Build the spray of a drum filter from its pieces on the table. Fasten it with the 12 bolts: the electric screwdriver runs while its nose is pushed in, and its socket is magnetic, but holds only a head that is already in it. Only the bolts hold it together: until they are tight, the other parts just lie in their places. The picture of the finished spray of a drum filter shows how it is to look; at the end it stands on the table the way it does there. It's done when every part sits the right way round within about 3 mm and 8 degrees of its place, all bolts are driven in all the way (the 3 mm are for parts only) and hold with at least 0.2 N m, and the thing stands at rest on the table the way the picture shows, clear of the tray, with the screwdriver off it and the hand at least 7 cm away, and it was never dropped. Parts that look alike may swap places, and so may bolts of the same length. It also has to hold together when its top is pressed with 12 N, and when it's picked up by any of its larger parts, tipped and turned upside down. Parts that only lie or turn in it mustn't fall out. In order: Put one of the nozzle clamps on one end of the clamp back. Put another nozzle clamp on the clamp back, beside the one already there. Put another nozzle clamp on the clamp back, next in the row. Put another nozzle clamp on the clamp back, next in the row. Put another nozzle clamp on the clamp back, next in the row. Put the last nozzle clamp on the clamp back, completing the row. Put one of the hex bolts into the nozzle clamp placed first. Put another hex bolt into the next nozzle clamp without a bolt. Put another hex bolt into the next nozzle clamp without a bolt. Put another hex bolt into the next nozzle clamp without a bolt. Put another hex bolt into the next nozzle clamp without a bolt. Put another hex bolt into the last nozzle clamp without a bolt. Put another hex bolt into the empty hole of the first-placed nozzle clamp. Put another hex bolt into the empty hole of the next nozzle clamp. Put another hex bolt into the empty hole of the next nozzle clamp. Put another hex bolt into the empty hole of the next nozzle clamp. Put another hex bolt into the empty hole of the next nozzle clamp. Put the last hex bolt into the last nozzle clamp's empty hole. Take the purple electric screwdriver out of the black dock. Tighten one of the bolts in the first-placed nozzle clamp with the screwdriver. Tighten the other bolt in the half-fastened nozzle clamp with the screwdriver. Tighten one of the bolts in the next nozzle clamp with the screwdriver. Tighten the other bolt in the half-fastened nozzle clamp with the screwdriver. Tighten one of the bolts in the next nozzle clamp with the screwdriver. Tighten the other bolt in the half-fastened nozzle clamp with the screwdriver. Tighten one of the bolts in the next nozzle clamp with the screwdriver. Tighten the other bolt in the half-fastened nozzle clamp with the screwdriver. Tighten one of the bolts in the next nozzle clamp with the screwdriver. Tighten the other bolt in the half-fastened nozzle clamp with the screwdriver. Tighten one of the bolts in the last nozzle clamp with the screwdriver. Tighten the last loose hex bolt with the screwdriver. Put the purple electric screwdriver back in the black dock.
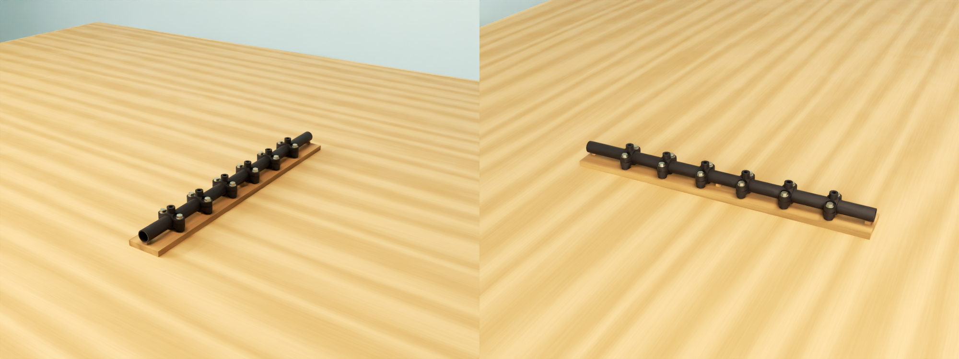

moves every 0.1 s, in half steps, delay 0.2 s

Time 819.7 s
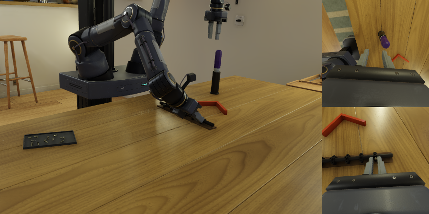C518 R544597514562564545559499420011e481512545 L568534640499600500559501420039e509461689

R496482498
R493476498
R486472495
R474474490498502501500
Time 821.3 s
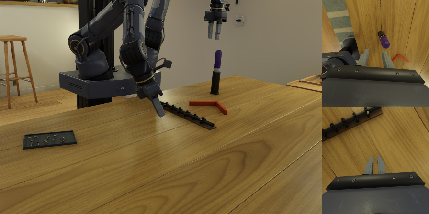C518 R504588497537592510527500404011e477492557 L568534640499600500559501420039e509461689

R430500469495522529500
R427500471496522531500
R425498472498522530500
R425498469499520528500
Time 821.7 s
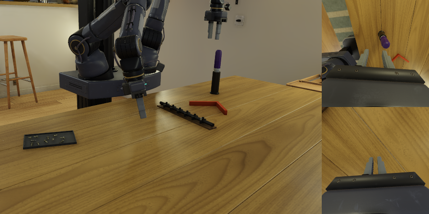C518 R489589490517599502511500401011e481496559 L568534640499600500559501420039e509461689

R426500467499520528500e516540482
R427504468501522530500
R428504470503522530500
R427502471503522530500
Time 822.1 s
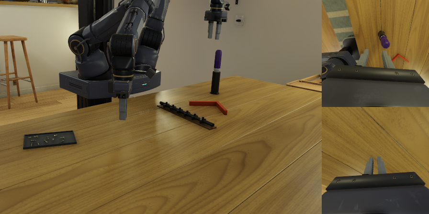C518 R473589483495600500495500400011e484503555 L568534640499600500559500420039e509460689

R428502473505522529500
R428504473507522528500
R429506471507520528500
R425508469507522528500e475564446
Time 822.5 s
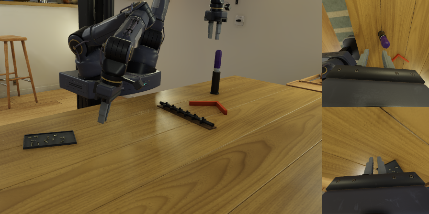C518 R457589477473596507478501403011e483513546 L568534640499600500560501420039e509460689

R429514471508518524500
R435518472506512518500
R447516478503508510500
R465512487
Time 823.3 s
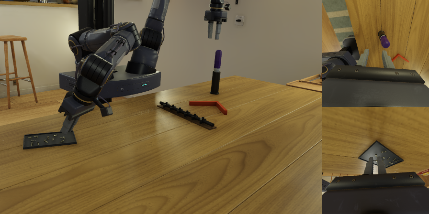C518 R435594467454587520461500408011e473528532 L568534640499600500559501420039e509461689

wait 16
R497500502
R494506502
R491510505
R489514506
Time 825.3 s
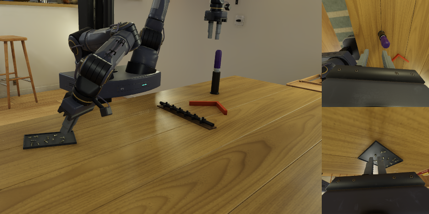C518 R435595467454587519461500408011e473528532 L568534640499600500559501420039e509461689

R489516506
R491514505
R491510505
R494506505
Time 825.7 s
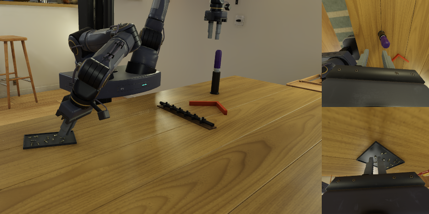C518 R433598468454587519461500408011e473529532 L568534640499600500559501420039e509461689

R495504504
R498502501
hold
hold
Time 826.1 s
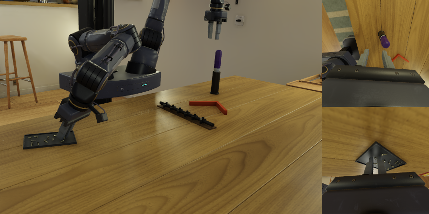C518 R432600468454587519461500408011e473529532 L568534640499600500559501420039e509461689

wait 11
R498500501500500500489
hold
hold
hold
hold
hold
hold
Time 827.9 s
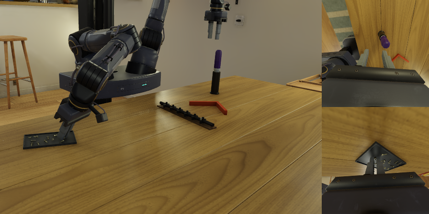C518 R432600468454587519461500408006e473529532 L568534640499600500559501420039e509461689

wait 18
R498498501
R498492501
R500482503
R506474505
R521466511498498497500
R541458524496492488500e531460537
R559458533494486482500
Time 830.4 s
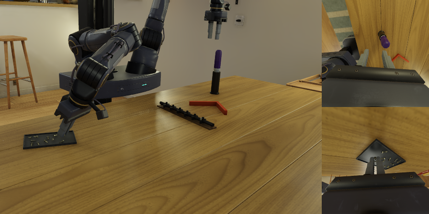C518 R433596469454587519461500408006e475525534 L568534640499600500559501420039e509461689

R565470535493482478500
R567484534493480472500
R566490532494478469500
R568490535494478469500
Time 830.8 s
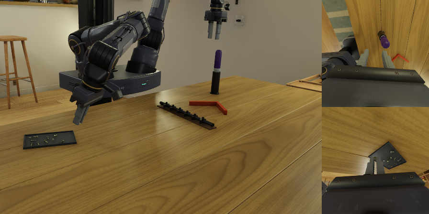C518 R446588476466594510472500404006e482513546 L568534640499600500560501420039e509460689

R570492537495478471500
R567494537497478470500e500456538
R567498537498478468500
R565500535499478470500
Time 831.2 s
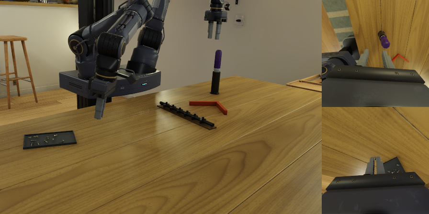C518 R461587483487599502489500401006e482500556 L568534640499600500559501420039e509460689

R567498537501478469500
R568498538502478470500
R567498537503478472500
R570498537504478469500e480480500
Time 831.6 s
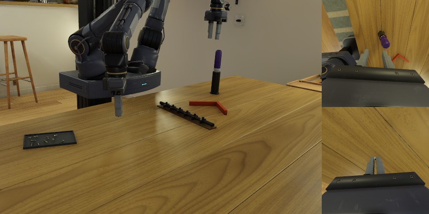C518 R476587491511599501506501400006e478492560 L568534640499600500559501420039e509461689

R568498535507480469500
R568498535507478469500
R568500535509478470500
R568500535509478470500e490504477
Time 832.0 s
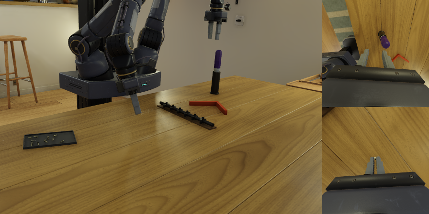C518 R492587499531595509523501403006e474488559 L568534640499600500560501420039e509461689

R565500535511478471500
R565500538511478471500
R565504535513478472500
R569504533515478473500e505534468
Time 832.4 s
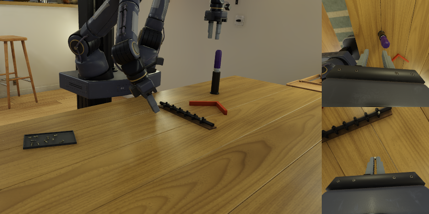C518 R507587507549584522540501408006e472489554 L568534640499600500559501420039e509461689

R569506533516478472500
R565510535514482476500
R561516533512486483500
R555516531507490489500e522536496
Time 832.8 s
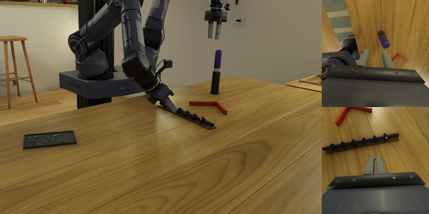C518 R523589514559570540555501416006e473497547 L568534640499600500559501420039e509461689

R534514521503496495500
R517506512
hold
hold
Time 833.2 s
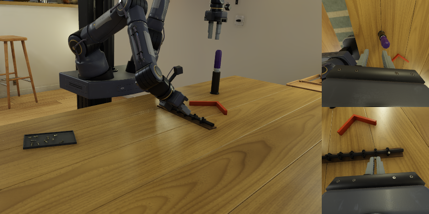C518 R533592520561563547560502420006e477502547 L568534640499600500559501420039e509461689

R497500500
hold
R498500501499500498500
hold
hold
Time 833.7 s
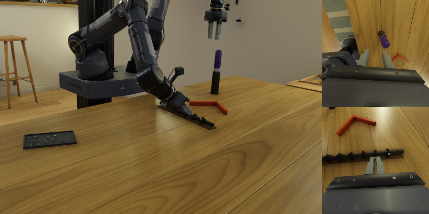C518 R533593520562563547560501420006e477502547 L568534640499600500559501420039e509461689

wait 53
R500500503
R502500503
R505502506
R506502508
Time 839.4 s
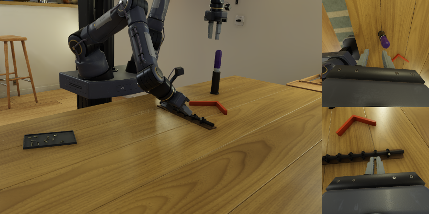C518 R534593520562563547560501420006e477502547 L568534640499600500559501420039e509461689

R506502508
R506502508
R508502507
R508504507
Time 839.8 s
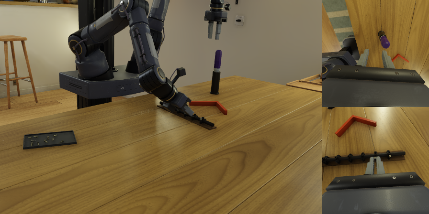C518 R535594522562563547560501420006e478503548 L568534640499600500559501420039e509461689

R504504505
R501506502
R498506501
R498506501
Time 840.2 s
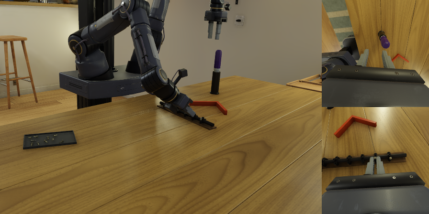C518 R537595523562563547560501420006e478504548 L568534640499600500559501420039e509461689

R498504501
R498504501
hold
hold
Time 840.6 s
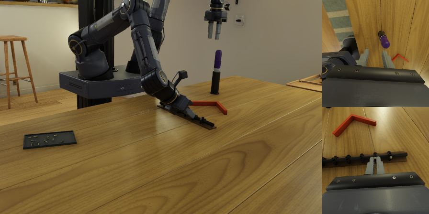C518 R537596523562563547560501420006e479504547 L568534640499600500559501420039e509461689

hold
hold
hold
hold
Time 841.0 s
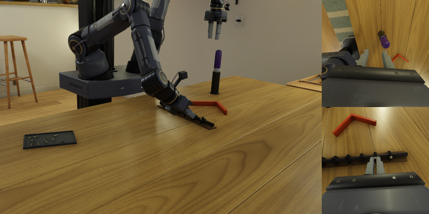C518 R537597523562563547560501420006e479504547 L568534640499600500559501420039e509461689

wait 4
R497500500
R499502498
R500504500
hold
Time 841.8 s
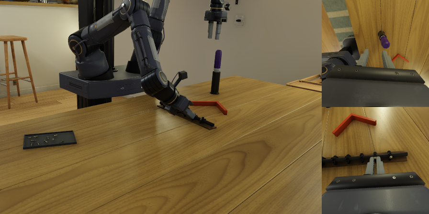C518 R537597523562563547560501420006e479505547 L568534640499600500559501420039e509461689

hold
hold
hold
hold
R498502501
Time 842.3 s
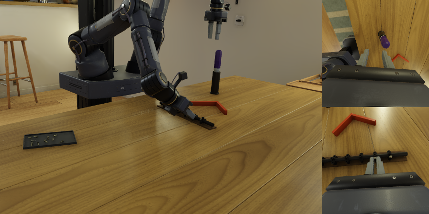C518 R537597523562563547560501420006e479505547 L568534640499600500559501420039e509461689

hold
hold
hold
hold
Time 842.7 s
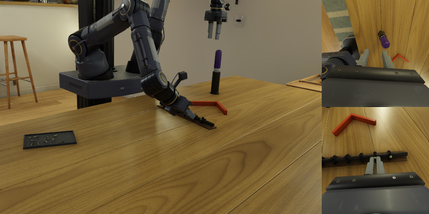C518 R537597523562563547560501420006e479505547 L568534640499600500559501420039e509461689

hold
hold
hold
hold
hold
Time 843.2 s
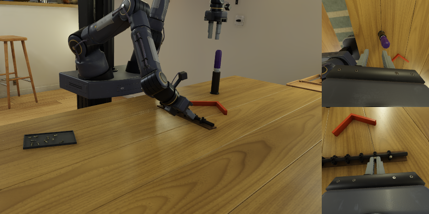C518 R537597523562563547560501420006e479505547 L568534640499600500559501420039e509461689

hold
hold
hold
hold
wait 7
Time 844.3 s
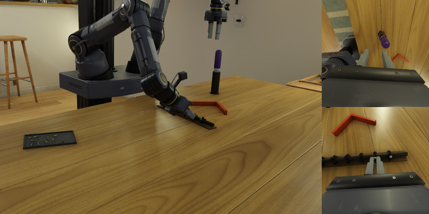C518 R537597523562563547560501420006e479505547 L568534640499600500559501420039e509461689

hold
hold
hold
hold
hold
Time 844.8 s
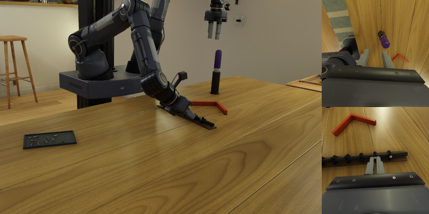C518 R537597523562563547560501420006e479505547 L568534640499600500559501420039e509461689

hold
hold
hold
hold
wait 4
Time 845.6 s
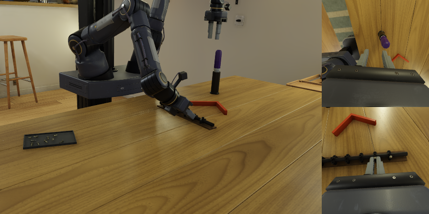C518 R537597523562563547560501420006e479505547 L568534640499600500559501420039e509461689

hold
hold
hold
hold
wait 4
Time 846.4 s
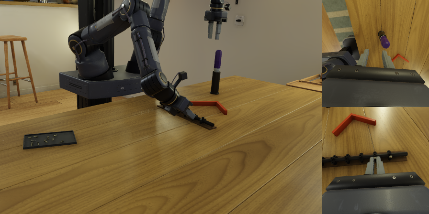C518 R537597523562563547560501420006e479505547 L568534640499600500559501420039e509461689

hold
hold
hold
hold
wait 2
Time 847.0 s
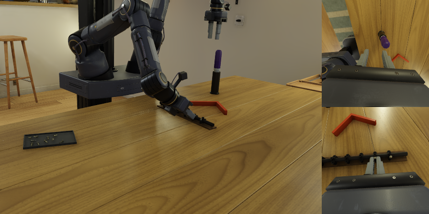C518 R537597523562563547560501420006e479505547 L568534640499600500559501420039e509461689

hold
hold
hold
hold
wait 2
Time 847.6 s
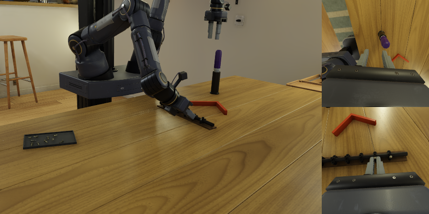C518 R537597523562563547560501420006e479505547 L568534640499600500559501420039e509461689

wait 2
R498502501500500500515
R498502501500500500505
hold
R498502501500500503500
R498496501
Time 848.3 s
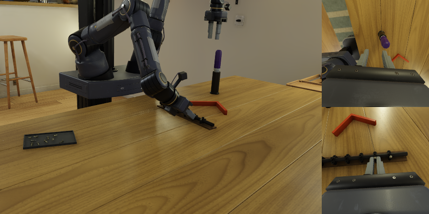C518 R537597523562563547560501420021e479505547 L568534640499600500559501420039e509461689

R497490500
R496482498
R493476498e501488507
R489474496
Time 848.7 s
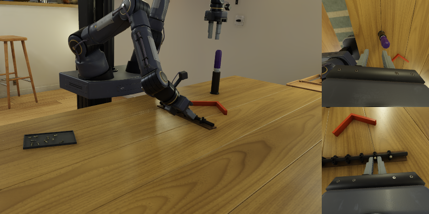C518 R537596522561564547560501420011e478504547 L568534640499600500559501420039e509461689

R479474489498500501500
R462478477497498505500
R439484464490494513500
R423492456483492521500
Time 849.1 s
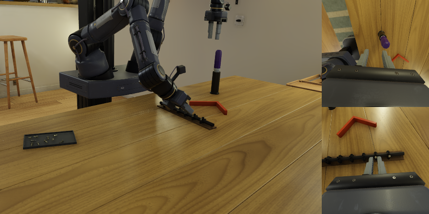C518 R532590520560565546560501420011e476500548 L568534640499600500559501420039e509460689

R416496454478492524500e497486510
R419496454478490527500
R419496454477490528500
R420498453475490527500
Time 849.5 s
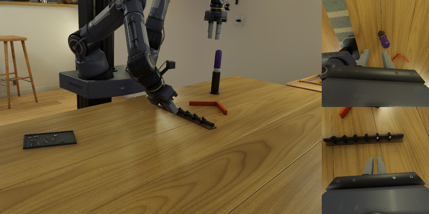C518 R515589509544581539565501424011e475496549 L568534640499600500560501420039e509461689

R420500453475490527500e506496511
R422498455477490526500
R419498454474490525500
R417496453474490525500e511500514
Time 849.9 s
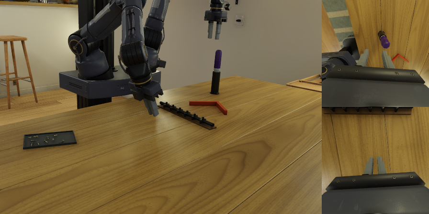C518 R497589499524594525570501429011e475494552 L568534640499600500559501420039e509461689

R419498454473490524500
R421500458473490524500
R417500456471490525500
R418500457473490524500e514508512
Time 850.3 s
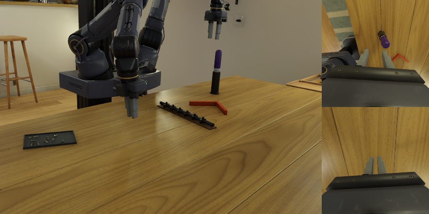C518 R479589489505600506575500434011e477494554 L568534640499600500559501420039e509460689

R420500456472490522500
R417502453472490522500
R416502454472492522500
R416504454470492521500
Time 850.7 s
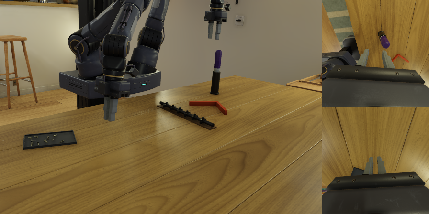C518 R462589478488598485580500440011e478495556 L568534640499600500559501420039e509461689

R417508456469490519500
R420514456472492519500e501518482
R431518460480494513500
R443520466488496507500
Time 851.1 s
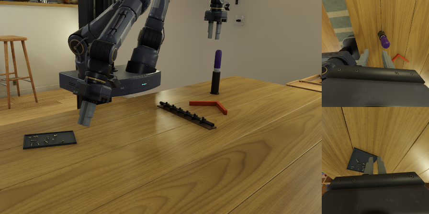C518 R444591468476590463584500445011e478497553 L568534640499600500559501420039e509460689

R460516478
R479508489
R492502496498500501500
hold
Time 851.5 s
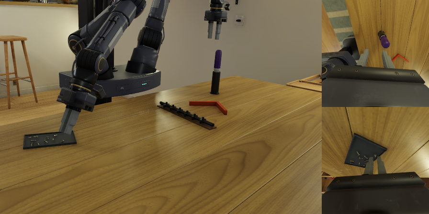C518 R435595463474587458585500447011e474498547 L568534640499600500559501420039e509460689

hold
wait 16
R500500503
R501504504499500498500
R502510503499502498500
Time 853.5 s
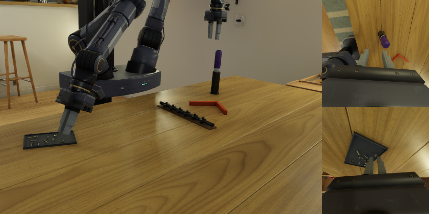C518 R435595463473587458585500447011e475499547 L568534640499600500559501420039e509460689

R501516502e508518497
R500518500
R497516500
R495510497
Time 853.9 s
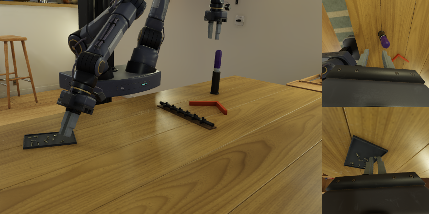C518 R435598463473587458584500446011e475501546 L568534640499600500560501420039e509461689

R495508497
R499504498
R499504498
hold
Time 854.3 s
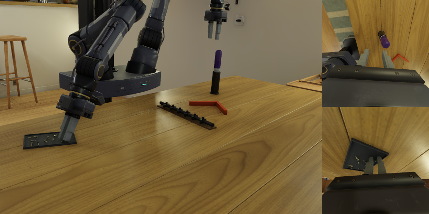C518 R435600462473586457584500446012e475502545 L568534640499600500559501420039e509461689

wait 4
R498504501500502497500
hold
R498504501500500500500
R499500498
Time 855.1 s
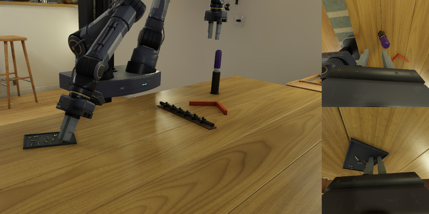C518 R435600462474587458584499445012e475502545 L568534640499600500559501420039e509461689

R499494498
R496486495
R492480493
R491486492
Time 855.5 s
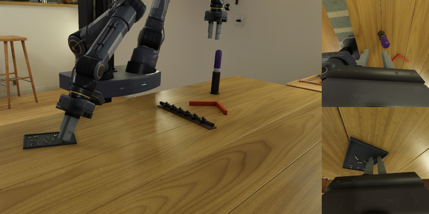C518 R435598461473587458584499446011e475502545 L568534640499600500560501420039e509461689

R494500492
R496508495
R497508500
R497504502500492500500
